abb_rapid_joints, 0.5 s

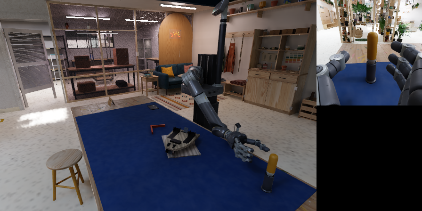R joints -40 82 35 87 124 71 -129, 317 777 161, 13 99 2, 99 -13 -3, 89, tips 0 -57 176, 30 55 178, 0 55 178, -30 55 178. Torso joints 820. Base. Camera 1134 1188 690, -47 -82 -33, -86 50 -2
MoveAbsJ [-39.5,82.5,35.1,87.0,124.3,71.1,-129.1], vmax, fine, tool0;
g_MoveTo 89.1;
Set_thumb [0.0,-57.4,175.8];
Set_index [30.3,55.1,178.1];
Set_middle [0.0,55.0,178.1];
Set_ring [-30.3,55.4,177.9];
Set_torso [820.1];
Set_base [0.0,0.0,0.0];

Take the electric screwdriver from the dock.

MoveAbsJ [-42.3,85.9,35.0,81.4,126.8,72.1,-131.7], vmax, fine, tool0;
g_MoveTo 90.0;
Set_thumb [0.0,-57.4,175.2];
Set_index [30.3,55.5,178.1];
Set_middle [0.0,55.3,178.1];
Set_ring [-30.3,55.8,177.9];
